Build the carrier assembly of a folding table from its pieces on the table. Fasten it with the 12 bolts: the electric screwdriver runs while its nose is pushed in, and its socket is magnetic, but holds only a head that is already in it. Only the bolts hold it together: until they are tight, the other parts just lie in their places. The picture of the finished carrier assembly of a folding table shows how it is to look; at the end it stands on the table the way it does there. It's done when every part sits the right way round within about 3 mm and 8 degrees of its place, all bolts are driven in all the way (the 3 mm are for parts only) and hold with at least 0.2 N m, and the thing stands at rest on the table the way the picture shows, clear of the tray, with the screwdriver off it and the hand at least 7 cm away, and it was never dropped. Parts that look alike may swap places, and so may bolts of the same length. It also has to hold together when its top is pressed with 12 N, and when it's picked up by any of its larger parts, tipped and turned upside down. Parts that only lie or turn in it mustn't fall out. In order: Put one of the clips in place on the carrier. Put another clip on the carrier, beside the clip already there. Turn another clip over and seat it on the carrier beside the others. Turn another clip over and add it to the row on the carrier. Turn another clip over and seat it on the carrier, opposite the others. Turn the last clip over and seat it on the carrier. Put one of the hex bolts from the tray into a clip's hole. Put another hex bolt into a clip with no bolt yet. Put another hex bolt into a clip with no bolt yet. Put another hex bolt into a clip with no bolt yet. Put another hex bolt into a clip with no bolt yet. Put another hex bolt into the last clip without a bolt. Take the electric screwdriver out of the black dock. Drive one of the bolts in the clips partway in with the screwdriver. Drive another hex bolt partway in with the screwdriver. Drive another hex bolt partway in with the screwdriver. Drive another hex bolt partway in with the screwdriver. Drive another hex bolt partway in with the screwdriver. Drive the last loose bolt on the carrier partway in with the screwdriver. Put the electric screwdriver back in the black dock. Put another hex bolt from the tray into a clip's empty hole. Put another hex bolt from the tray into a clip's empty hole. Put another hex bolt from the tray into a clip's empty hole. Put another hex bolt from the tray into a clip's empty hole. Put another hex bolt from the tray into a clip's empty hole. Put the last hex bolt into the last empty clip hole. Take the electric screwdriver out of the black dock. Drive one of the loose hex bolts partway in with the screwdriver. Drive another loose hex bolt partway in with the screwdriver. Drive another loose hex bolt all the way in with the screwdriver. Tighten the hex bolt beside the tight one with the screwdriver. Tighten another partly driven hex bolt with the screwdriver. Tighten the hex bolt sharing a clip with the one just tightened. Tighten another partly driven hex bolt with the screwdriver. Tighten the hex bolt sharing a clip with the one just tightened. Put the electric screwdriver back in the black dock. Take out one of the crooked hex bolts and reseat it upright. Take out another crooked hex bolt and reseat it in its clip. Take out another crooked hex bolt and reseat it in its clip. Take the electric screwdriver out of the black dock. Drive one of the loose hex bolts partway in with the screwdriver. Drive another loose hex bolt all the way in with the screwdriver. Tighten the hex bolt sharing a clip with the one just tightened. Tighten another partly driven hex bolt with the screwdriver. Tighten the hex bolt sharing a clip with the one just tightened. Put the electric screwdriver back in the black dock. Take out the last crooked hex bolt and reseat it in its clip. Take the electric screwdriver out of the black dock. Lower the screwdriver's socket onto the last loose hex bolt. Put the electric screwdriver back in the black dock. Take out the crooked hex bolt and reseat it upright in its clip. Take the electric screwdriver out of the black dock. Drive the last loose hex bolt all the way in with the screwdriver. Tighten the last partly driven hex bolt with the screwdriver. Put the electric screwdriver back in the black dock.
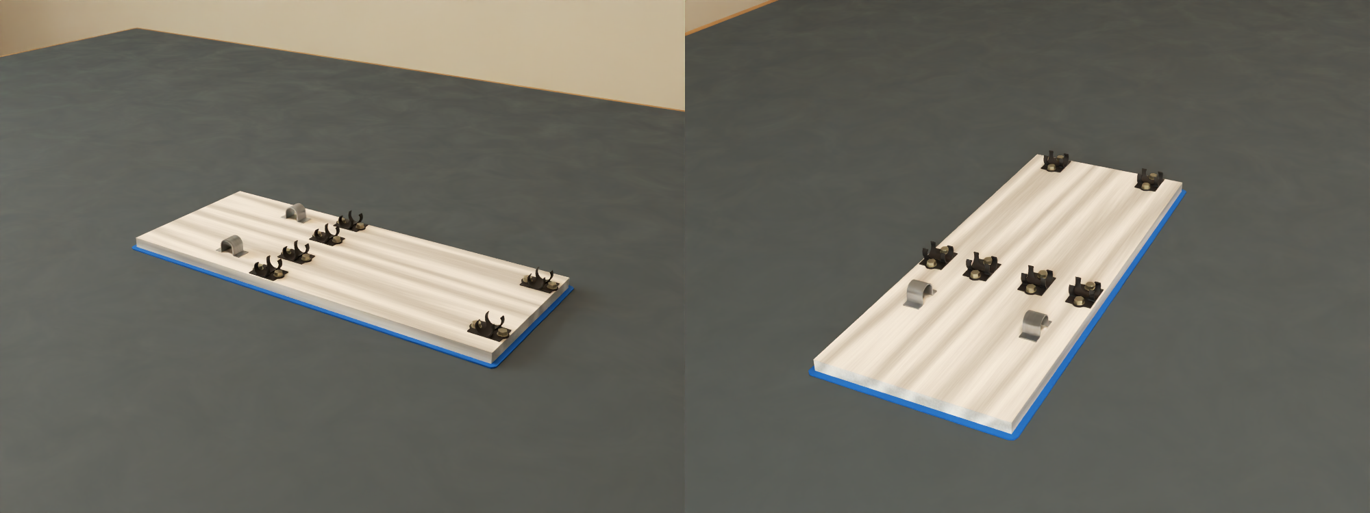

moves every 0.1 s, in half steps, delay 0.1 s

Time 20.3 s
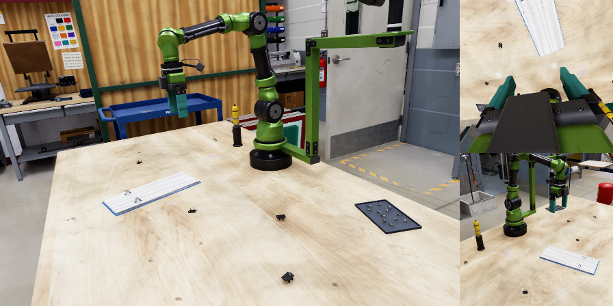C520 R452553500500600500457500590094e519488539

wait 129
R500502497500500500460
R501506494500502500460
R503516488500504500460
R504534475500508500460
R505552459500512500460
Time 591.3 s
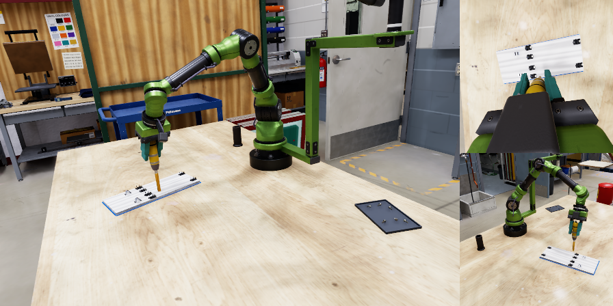C520 R427583488472591532577501563033e508503502

R494502499
R494500499
R496500498
R495500496
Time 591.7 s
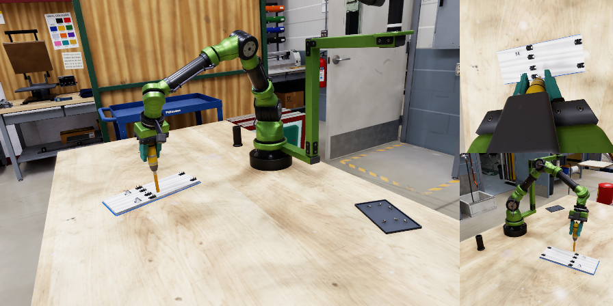C520 R426584488472591532577501563033e507504502

R493500497
R494500499
R496500498
R496500498
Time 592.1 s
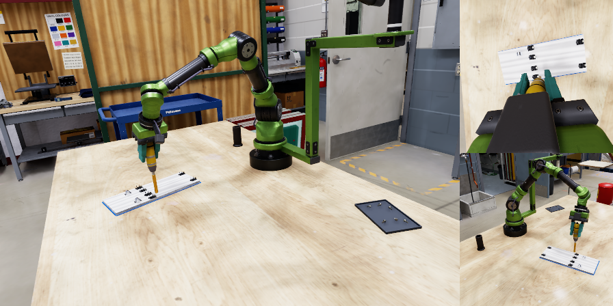C520 R425584487472591532577501563033e506505501

R496502498
R494502499
R493500497
hold
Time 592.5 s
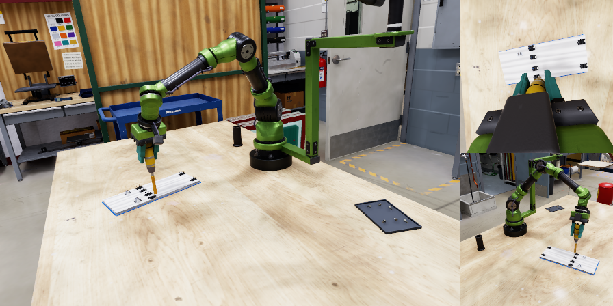C520 R423584487472591532577501564033e505505500

R499500498
hold
hold
hold
hold
R500498500
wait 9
R500498500500502500500
R500498500500504500500
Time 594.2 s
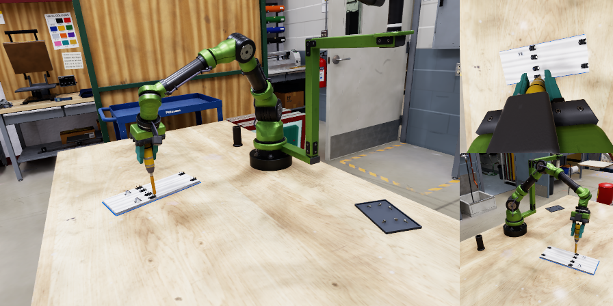C520 R423585487472591532577501563033e505506500

hold
R500498500
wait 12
R500502500
R500504500
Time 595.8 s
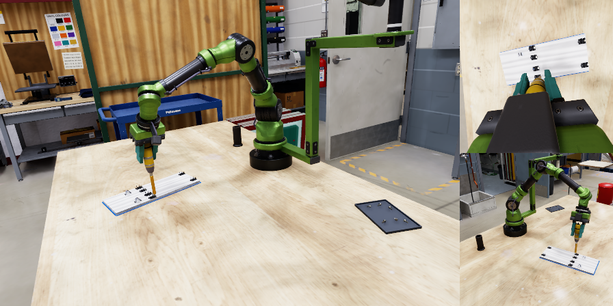C520 R423584487473590533578501562033e505506500

R500506500
R500508500
hold
hold
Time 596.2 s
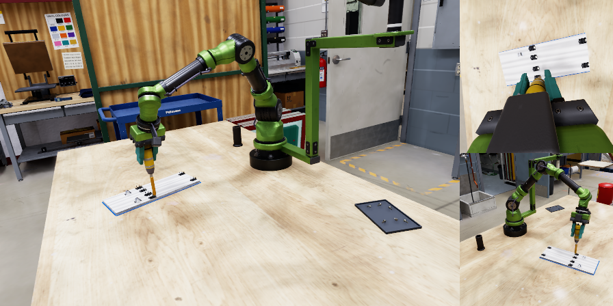C520 R423585487473590533578501562033e505506500

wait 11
R500502500
R500500500
hold
R502498499
